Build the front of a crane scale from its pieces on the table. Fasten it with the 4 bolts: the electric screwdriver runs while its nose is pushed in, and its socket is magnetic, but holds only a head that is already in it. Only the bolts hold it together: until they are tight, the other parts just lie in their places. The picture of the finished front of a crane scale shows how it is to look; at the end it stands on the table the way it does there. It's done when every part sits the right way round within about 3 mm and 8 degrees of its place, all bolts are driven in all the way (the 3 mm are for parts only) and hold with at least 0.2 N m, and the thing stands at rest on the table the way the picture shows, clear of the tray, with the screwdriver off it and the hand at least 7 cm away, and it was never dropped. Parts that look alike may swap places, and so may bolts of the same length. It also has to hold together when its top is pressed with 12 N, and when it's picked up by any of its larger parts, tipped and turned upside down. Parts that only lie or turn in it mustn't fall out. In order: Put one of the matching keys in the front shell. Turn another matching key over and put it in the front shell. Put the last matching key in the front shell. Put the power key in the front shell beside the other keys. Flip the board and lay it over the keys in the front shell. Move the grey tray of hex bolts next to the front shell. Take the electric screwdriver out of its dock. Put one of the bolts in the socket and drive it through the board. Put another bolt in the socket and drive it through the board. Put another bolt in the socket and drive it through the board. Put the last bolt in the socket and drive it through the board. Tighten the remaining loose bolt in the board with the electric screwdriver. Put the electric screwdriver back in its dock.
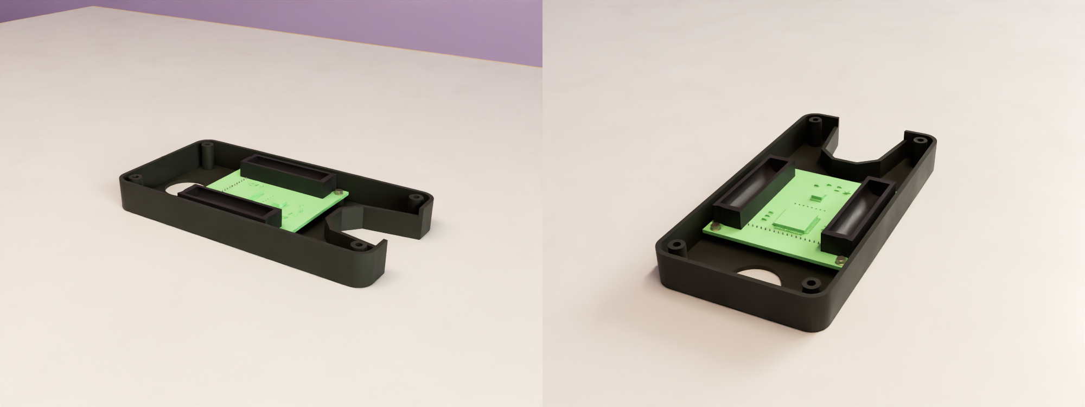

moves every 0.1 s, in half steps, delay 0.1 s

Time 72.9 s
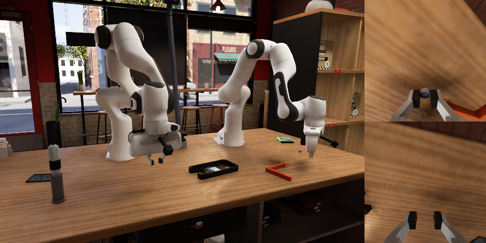C511 R474584467499600500415499448026e428460546 L658601538501600499445499416016e615468605

L396494488502512501500
L393500485500512500500
L395498486500512500500
L399498487499512502500
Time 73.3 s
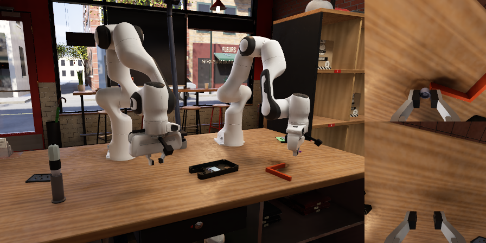C511 R475584467499600500415499448026e428460546 L636599536501600500438500421016e607464607

L401500488499512502500
L400500490502512501500
L398500489500514500500
L396500488500514500500
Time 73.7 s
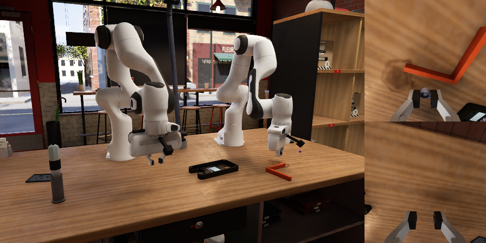C511 R474584467499600500415499448026e428460546 L615599533501600500432500427016e600462607

L394500487499512502500e464498493
L394498487499512502500
L396498488500512500500
L398498489502512501500
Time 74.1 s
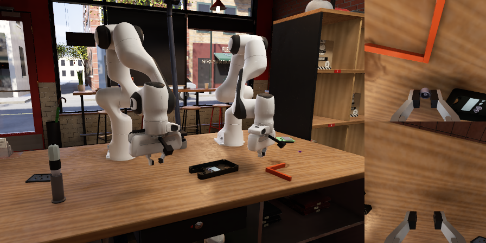C511 R474584467499600500415499448026e428460546 L592599531500600499425500433016e593462606

L396498488500514500500
L394498487500514500500
L392498488499512502500
L393500487499512502500
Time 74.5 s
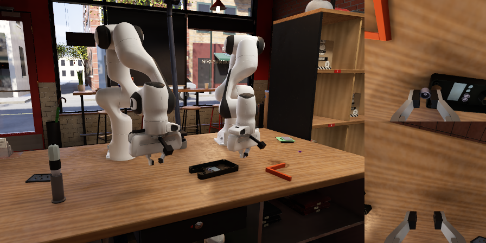C511 R474584467499600500415499448026e428460546 L570599528501600500419501441016e587462604

L393500485499512502500
L397502486500512500500
L404502490500512500500
L413508491499512502500
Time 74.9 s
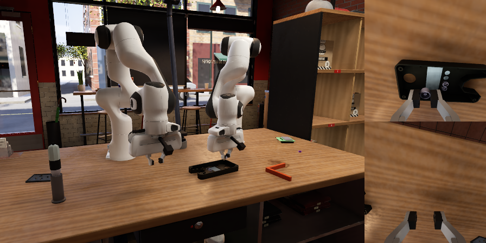C511 R474584467499600500415499448026e428460546 L548599525500600500415500448016e581465600

L429516493499508502500
L454526496500504500500e475520478
L477530497
L493528497
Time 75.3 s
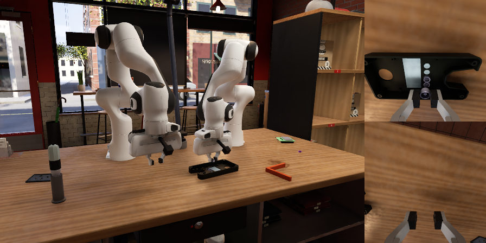C511 R474584467499600500415499448026e428460546 L535603524500600500412501452016e575469596

L501520498
L502514501
L500508500
hold
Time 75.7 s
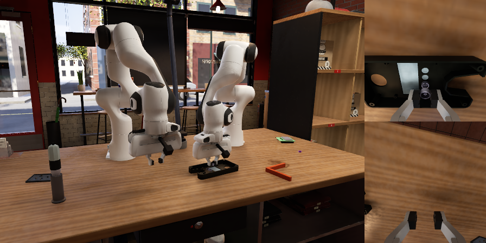C511 R474584467499600500415499448026e428460546 L535607524500600500412500452016e574472593

hold
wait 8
L500502500499500502500
L500508500495500507500
L501516498493500510500
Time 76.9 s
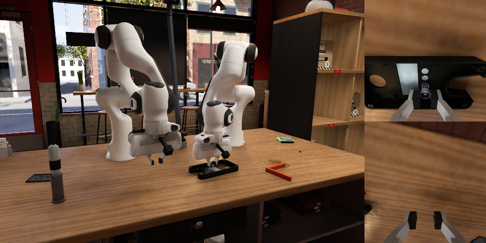C511 R474584467499600500415499448026e428460546 L535607524499600499412499452016e574472592

L501522498492500514500
L500522496493500517500
L499518497494500515500
L500514500494500508500
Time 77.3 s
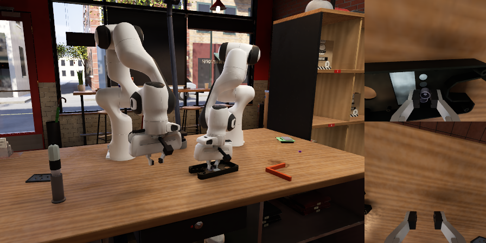C511 R474584467499600500415499448026e428460546 L535612523489599494413488453016e577475589

L500510500495500507500
L500508500
L503506499
L500506500
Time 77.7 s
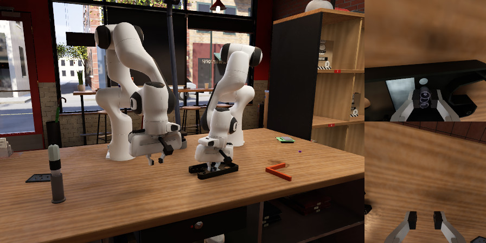C511 R474584467499600500415499448026e428460546 L535614523485599491413483453016e579477587

hold
L501504503
hold
L503504503
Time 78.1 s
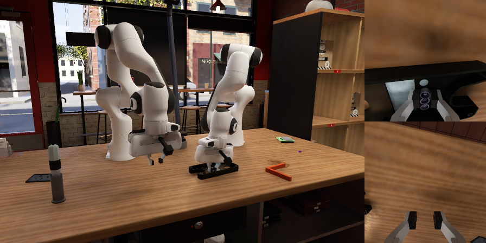C511 R474584467499600500415499448026e428460546 L535614523485599491413483453016e579477586

L504502502501500498500
L504502502502500494500
L502502501507500490500
L500502500508500486500
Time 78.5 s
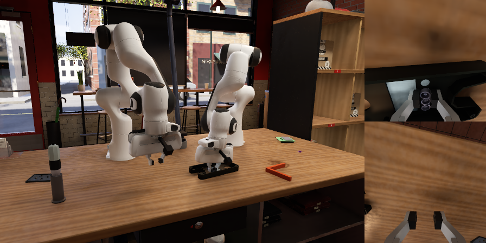C511 R474584467499600500415499448026e428460546 L535615524488599493413486453016e578477587

L498504499510500482500
L498504499510500482500
L498502499505500489500
L500502500
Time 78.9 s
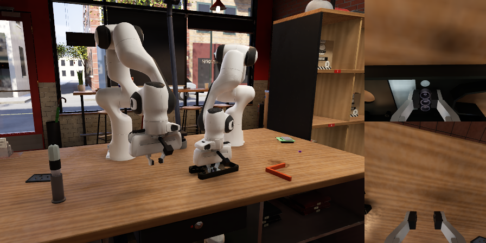C511 R475584467499600500415499448026e428460546 L535615523500600500412500452016e573477588

hold
hold
Le554510482
L500502500500500500514
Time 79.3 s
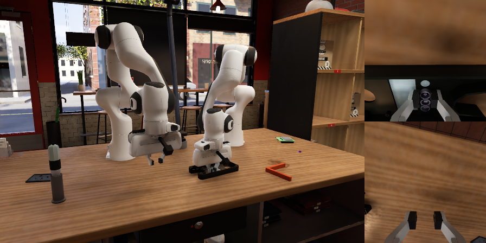C511 R474584467499600500415499448026e428460546 L535615524500600500412500453016e572477588

L501502498501500503507
hold
hold
hold
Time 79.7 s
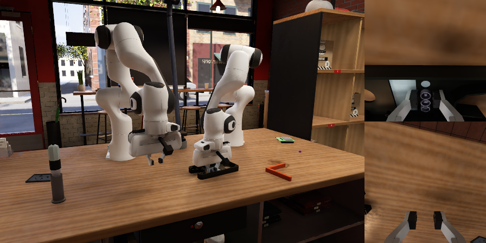C511 R474584467499600500415499448026e428460546 L535615523500600500412500453023e578478586

hold
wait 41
L500498500
L500488500
L500474500
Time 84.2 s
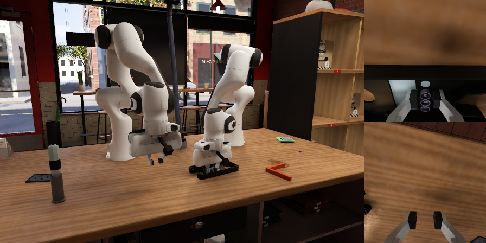C511 R474584467499600500415499448026e428460546 L535615523500600500412500453023e579478585

L500458500
L506450502500496500500
L528444510500484500500
L555444524500472500507
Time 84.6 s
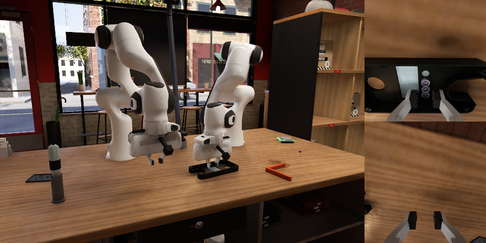C511 R474584467499600500415499448026e428460546 L535607524500600499412500452023e580473590

L578464536501462498500
L588488544503454499500
L593504546502450501500
L592504544502450501500
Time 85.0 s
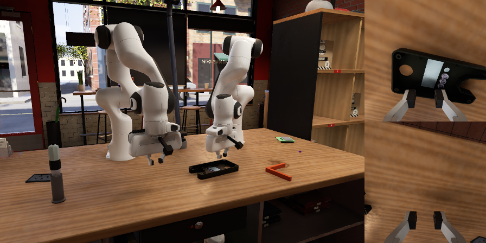C511 R474584467499600500415499448026e428460546 L550600530501600499428500431030e584464601

L592504544503452499500
L596504545503452499500
L593504546500452500500
L591502546500452500500
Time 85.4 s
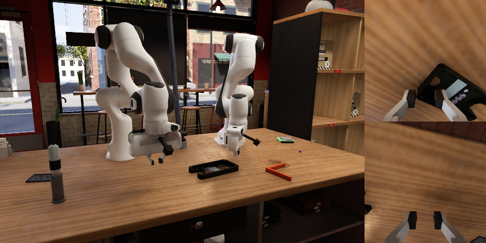C511 R474584467499600500415499448026e428460546 L570600540500600500457500409030e588460608

L589502547501452498500
L589502547501452498500
L591504548503452499500
L594502545502452501500
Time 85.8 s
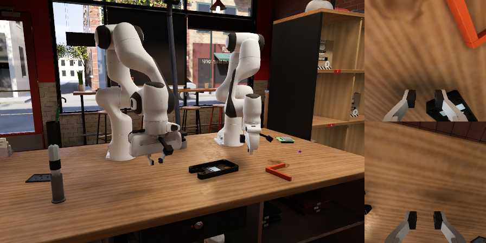C511 R474584467499600500415499448026e428460546 L589601550500600500492500400030e591457614

L591502546500452500500
L590502545501452498500
L590500545501452498500
L592498544501452498500
